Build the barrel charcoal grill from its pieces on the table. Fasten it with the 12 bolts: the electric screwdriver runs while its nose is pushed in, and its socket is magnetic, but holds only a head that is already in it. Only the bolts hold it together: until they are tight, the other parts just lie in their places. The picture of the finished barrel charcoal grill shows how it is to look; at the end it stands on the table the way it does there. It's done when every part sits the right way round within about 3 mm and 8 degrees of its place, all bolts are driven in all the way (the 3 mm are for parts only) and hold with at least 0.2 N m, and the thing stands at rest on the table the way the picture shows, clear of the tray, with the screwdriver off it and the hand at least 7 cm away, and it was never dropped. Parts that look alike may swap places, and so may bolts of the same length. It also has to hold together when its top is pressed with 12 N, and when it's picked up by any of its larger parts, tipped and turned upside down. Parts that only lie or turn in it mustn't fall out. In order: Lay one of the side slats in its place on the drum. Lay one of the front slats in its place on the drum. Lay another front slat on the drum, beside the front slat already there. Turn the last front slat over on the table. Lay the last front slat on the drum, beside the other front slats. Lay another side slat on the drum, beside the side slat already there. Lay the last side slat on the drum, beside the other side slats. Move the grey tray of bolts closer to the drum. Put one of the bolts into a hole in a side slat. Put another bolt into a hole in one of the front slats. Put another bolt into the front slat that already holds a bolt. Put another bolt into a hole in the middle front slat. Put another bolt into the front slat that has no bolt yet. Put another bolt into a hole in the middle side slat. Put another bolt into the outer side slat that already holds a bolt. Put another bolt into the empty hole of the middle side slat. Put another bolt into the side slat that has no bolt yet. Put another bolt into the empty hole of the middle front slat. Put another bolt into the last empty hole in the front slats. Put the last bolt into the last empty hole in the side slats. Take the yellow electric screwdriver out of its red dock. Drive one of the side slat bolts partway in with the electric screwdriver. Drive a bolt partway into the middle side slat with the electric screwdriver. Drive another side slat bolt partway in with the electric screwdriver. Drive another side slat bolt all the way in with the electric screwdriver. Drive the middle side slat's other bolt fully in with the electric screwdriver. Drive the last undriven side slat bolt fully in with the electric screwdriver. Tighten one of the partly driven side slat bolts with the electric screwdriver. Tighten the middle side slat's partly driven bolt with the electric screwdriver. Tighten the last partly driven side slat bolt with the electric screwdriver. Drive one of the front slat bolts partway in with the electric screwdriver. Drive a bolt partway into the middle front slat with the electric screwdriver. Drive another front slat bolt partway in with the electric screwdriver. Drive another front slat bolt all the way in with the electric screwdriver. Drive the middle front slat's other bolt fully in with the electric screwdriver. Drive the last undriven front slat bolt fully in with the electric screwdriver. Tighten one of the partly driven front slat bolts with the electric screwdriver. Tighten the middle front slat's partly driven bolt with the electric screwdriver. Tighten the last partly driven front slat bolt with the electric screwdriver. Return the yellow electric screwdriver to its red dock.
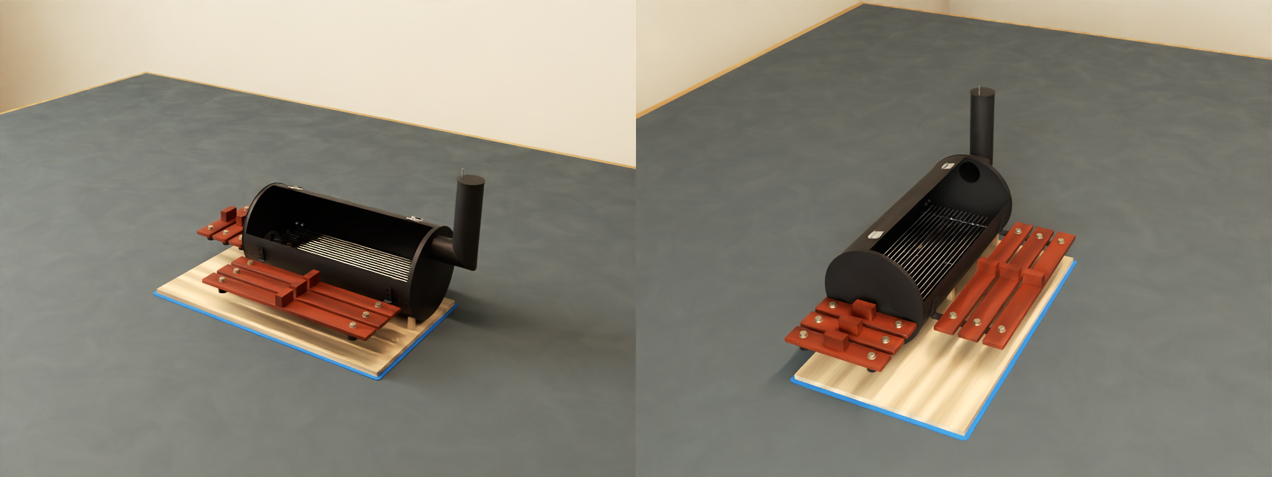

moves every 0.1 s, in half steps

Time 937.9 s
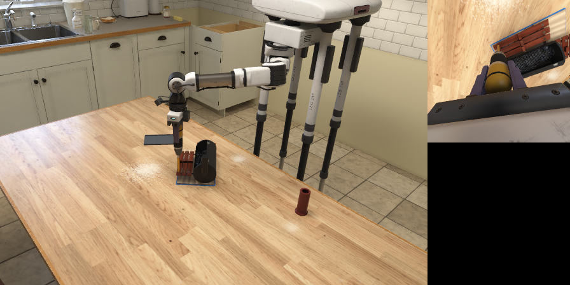C530 R474673554501600499522500597036e563609569

R499498496
R502498498
R504498499
hold
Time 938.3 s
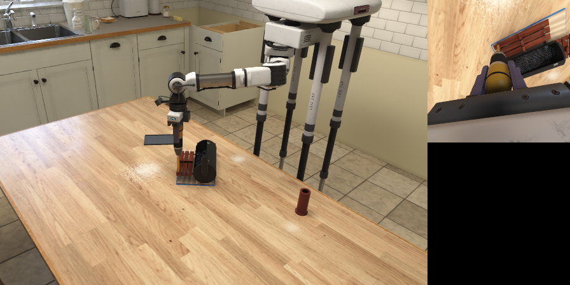C530 R475673554500600500522500597036e564609569

R502498502
R500498502
R498498502
hold
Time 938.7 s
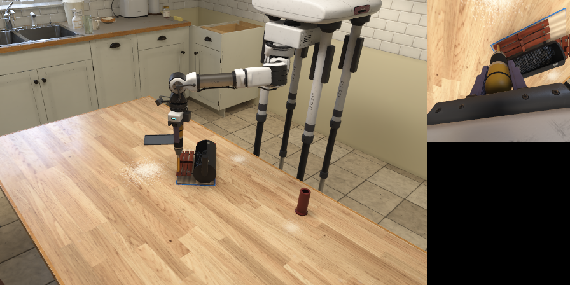C530 R475673554500600500522500597036e564609569

R498498500
R500498498
hold
hold
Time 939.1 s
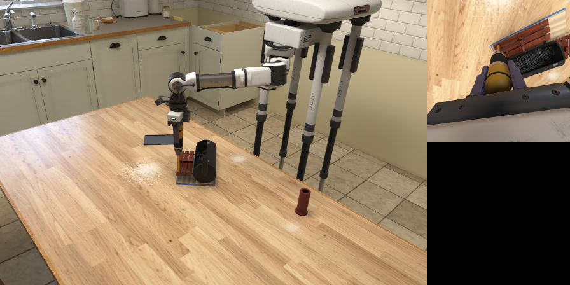C530 R475673554500600500522500597036e564609569

hold
hold
hold
hold
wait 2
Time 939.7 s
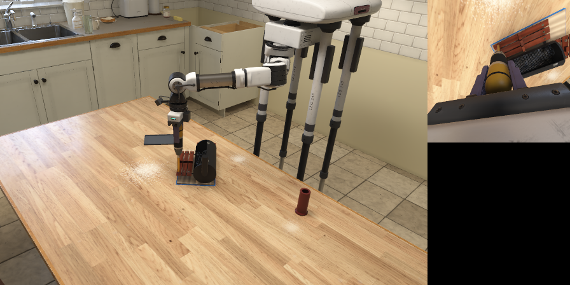C530 R475673554500600500522500597036e564609569

hold
hold
R498502500
hold
R498506498
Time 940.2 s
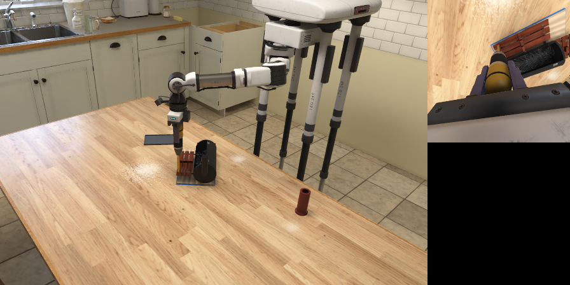C530 R475673554500600499522500597036e563609569

hold
R500508498
hold
R498508498
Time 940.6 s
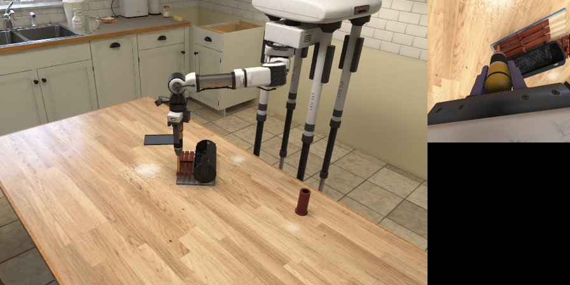C530 R475674554500600500522500597036e563609569

hold
hold
R500506498
R502506498
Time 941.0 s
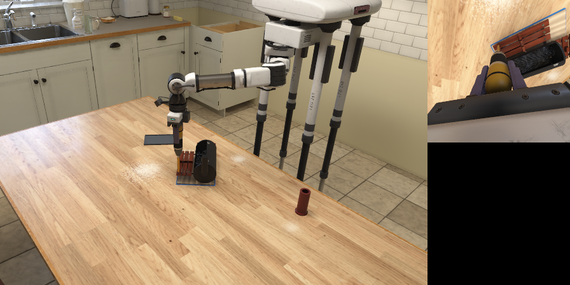C530 R475674554501600500522500597036e563609569

R502506500
hold
R498506502
hold
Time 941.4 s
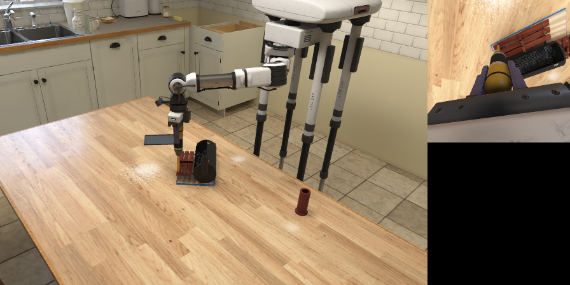C530 R475674554500600499522500597036e563609569

R496506501
hold
R496506499
R498506498
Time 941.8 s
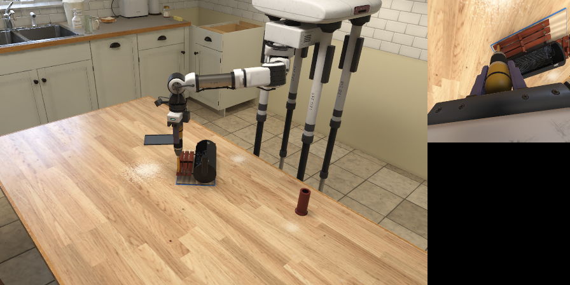C530 R474674554501600499522500597036e563609569

R500506498
hold
hold
hold
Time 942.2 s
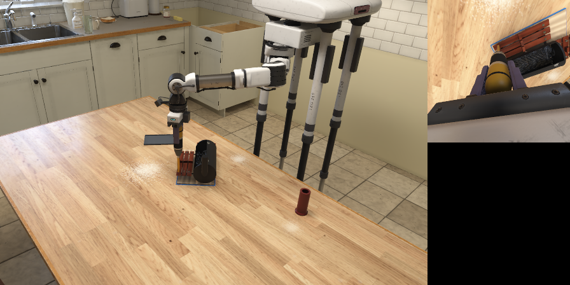C530 R475674554501600500522500597036e563609569

hold
hold
hold
hold
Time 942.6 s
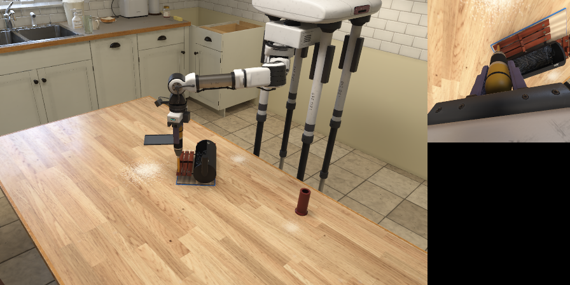C530 R475674554501600500522500597036e563609569

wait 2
R498504500
R498500500
R498496498
hold
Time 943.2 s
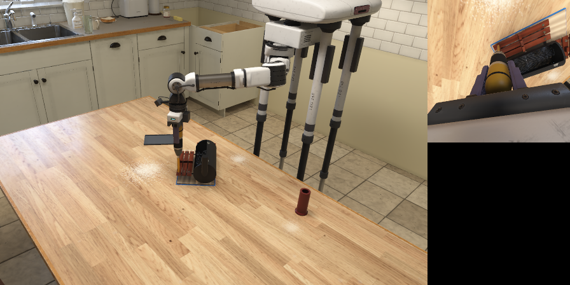C530 R474674554501600500522500597036e563609569

hold
hold
hold
hold
hold
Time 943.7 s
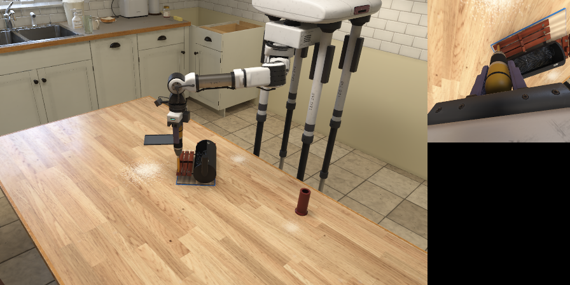C530 R474674554501600500522500597036e563609569

hold
R500500500
hold
R502502500
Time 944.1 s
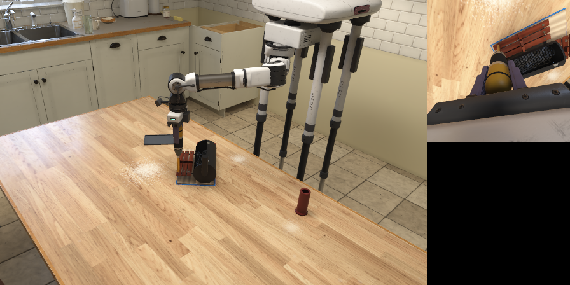C530 R475674554501600500522500597036e563609569

R500504500
R500506500
R500508500
R500508498
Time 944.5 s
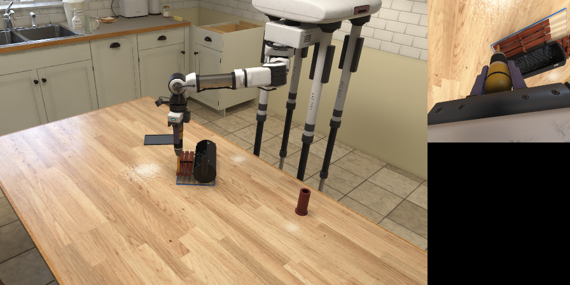C530 R475674554500600499522501597036e563609569

hold
R500506500
hold
R500506500
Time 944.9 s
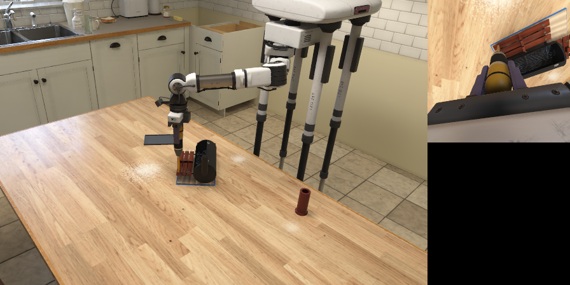C530 R475674554500600499522501597036e564609569

hold
hold
hold
R500508500
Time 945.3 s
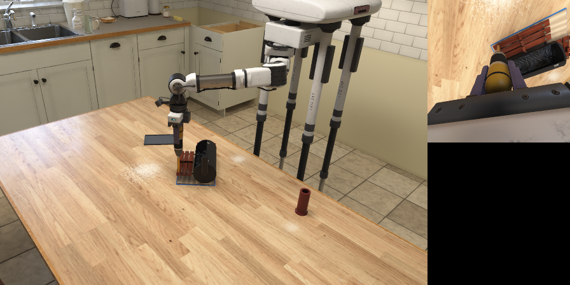C530 R475675554500600499522501597036e564609569

hold
hold
hold
hold
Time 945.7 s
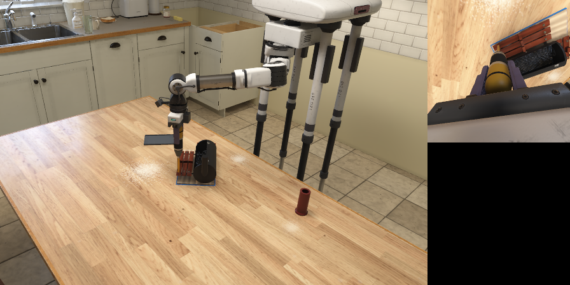C530 R475675554500600499522501597036e564609569

hold
hold
hold
R500508500
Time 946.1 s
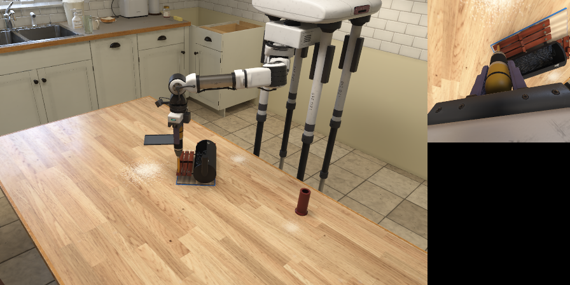C530 R475675554500600499522501597036e564609569

hold
hold
hold
hold
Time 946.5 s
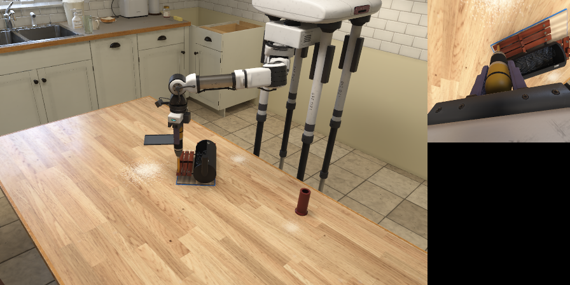C530 R475675554500600499521501598036e564610569

hold
hold
hold
hold
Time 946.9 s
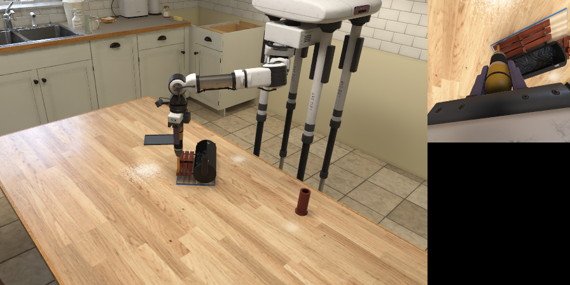C530 R475675554500600499522501597036e564610569

hold
hold
hold
hold
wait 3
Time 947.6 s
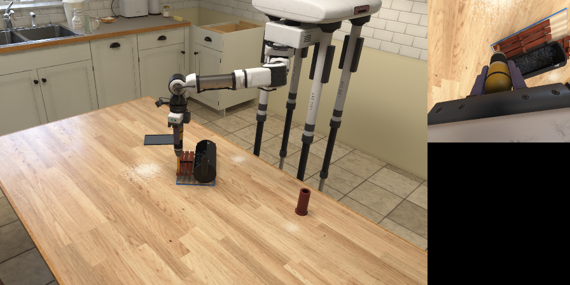C530 R475675554500600499522501597036e564610569

hold
hold
hold
hold
hold
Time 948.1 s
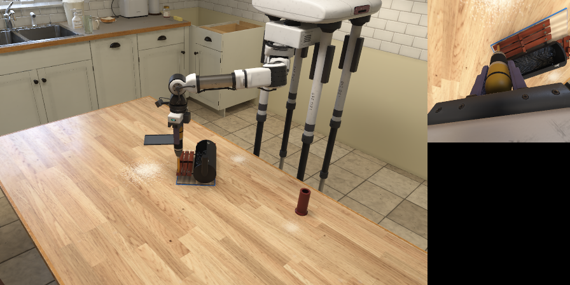C530 R475675554500600499522501597036e564610569

hold
hold
hold
hold
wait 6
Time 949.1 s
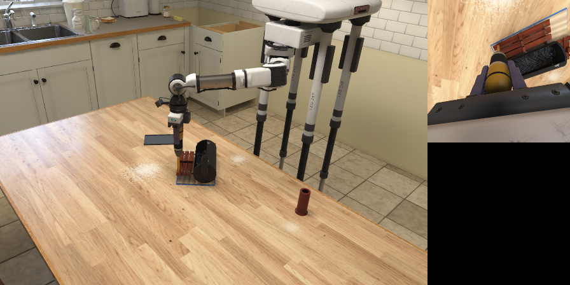C530 R475675554500600499522501597036e564610569

hold
hold
hold
hold
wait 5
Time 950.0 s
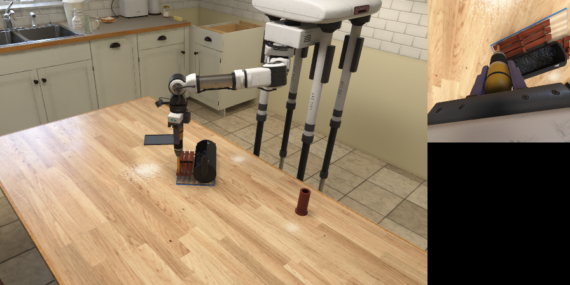C530 R475675554500600499522501597036e564610569

hold
hold
hold
hold
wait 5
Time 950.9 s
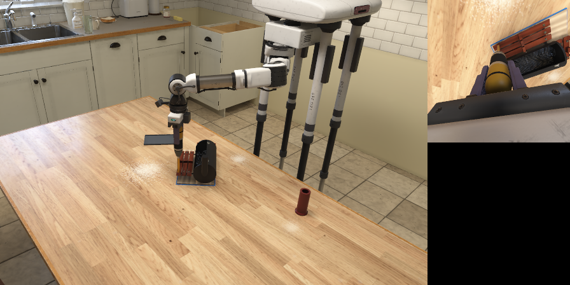C530 R475675554500600499522501597036e564610569

hold
hold
hold
hold
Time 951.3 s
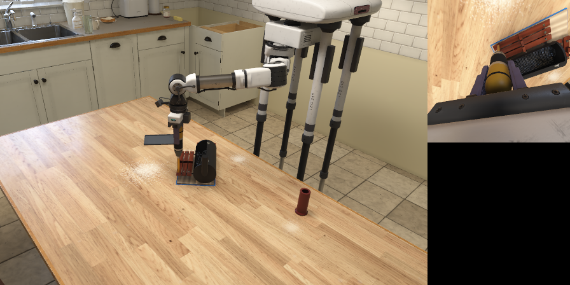C530 R475675554500600499522501597036e564610569

hold
hold
hold
hold
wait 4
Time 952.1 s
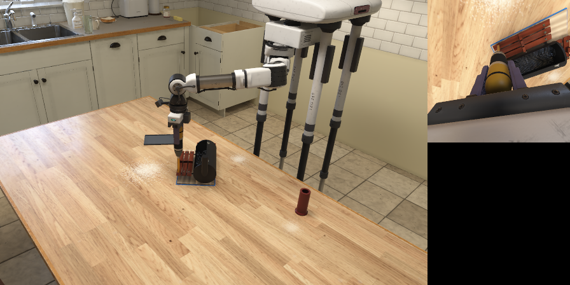C530 R475675554500600499522501597036e564610569

hold
hold
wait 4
R500504500
R500492500
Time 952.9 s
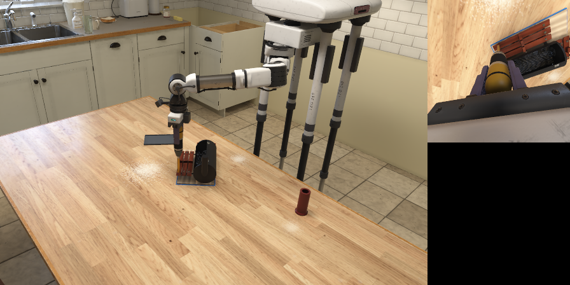C530 R475675554500600499522501597036e564609569

R500482500
R500478500
R504474497
R515480492
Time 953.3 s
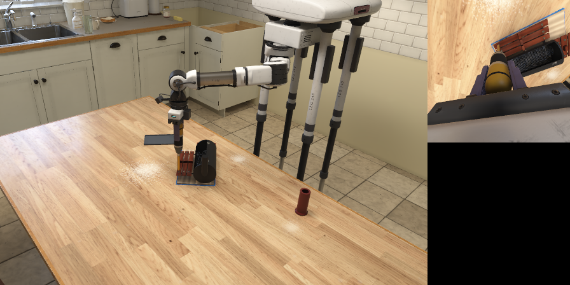C530 R475671554500600499522501597036e564608569

R524486486
R524496486502500500500
R519506491
R510508497
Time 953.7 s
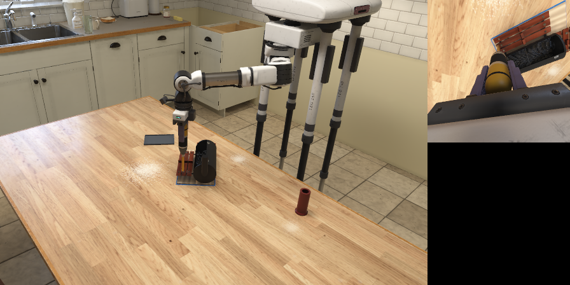C530 R480671551500600500522500597036e568607569

hold
hold
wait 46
R502498502
R503498506
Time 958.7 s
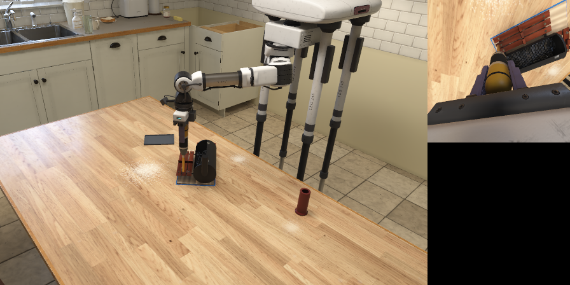C530 R480672552500600500522500597036e569608569

R501500510
R502500514
R502502512
hold
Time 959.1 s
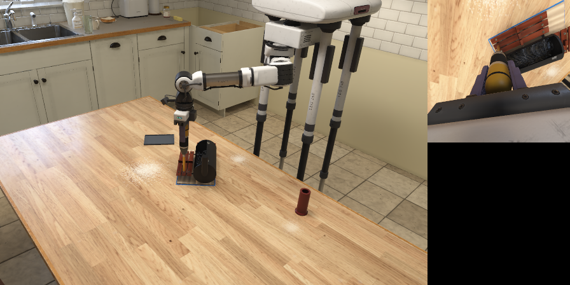C530 R480672554500600500522500597036e569607568

R500502502
R500502500
R500502500
R498498500
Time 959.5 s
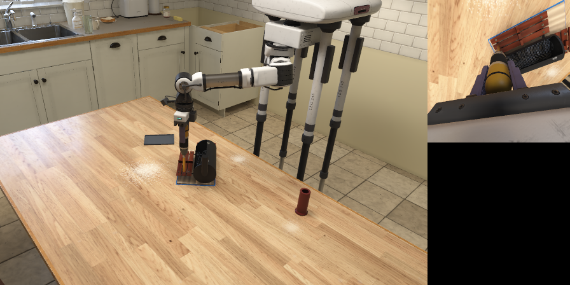C530 R480673554500600500522500597036e569608568

R498498500
R502498498
R504498499
hold
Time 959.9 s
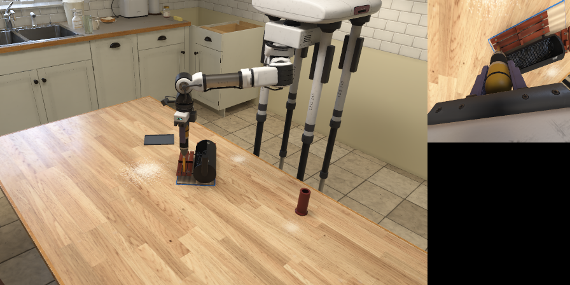C530 R481673554500600500522500597036e569608568

R501496504
R499496504
R496498503
hold
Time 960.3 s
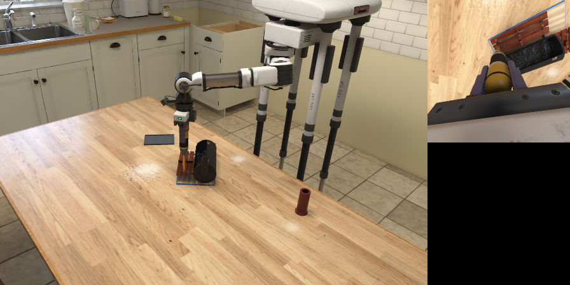C530 R480673554500600500522500597036e569608568

R498498500500510500500
R500498498500526502500
R502496498500536502500
R502496498500538502500
